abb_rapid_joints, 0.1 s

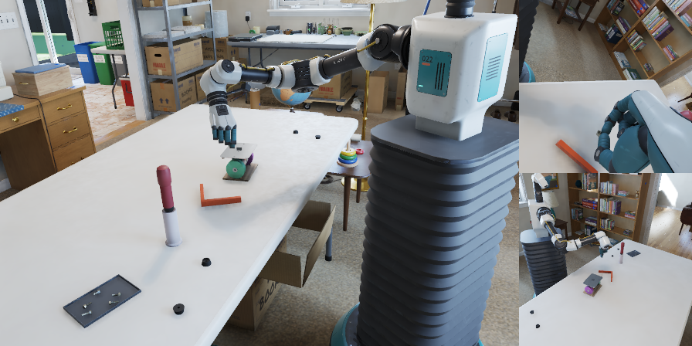R joints 16 65 88 102 -90 -70, 412 -462 187, 4 3 -100, 30 95 5, 0, tips 19 38 106, 20 52 108, 7 45 63, -10 43 56, -22 42 51. Torso joints 357. Base. Camera 1040 605 682, -51 -74 -43, -81 58 -4
MoveAbsJ [16.3,64.8,87.8,101.6,-89.6,-70.5], vmax, fine, tool0;
g_MoveTo 0.0;
Set_thumb [19.1,38.3,106.3];
Set_index [19.6,51.6,108.2];
Set_middle [6.7,44.6,63.0];
Set_ring [-10.0,43.1,55.6];
Set_little [-21.6,41.6,51.2];
Set_torso [356.6];
Set_base [0.0,0.0,0.0];

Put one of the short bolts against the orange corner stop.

MoveAbsJ [14.6,59.1,84.9,95.4,-89.1,-74.8], vmax, fine, tool0;
g_MoveTo 0.3;
Set_thumb [19.4,43.2,103.4];
Set_index [20.2,47.1,105.5];
Set_middle [6.7,44.4,62.7];
Set_ring [-10.2,43.5,55.3];
Set_little [-21.2,41.6,51.2];
Set_base [-0.2,-0.1,0.0];
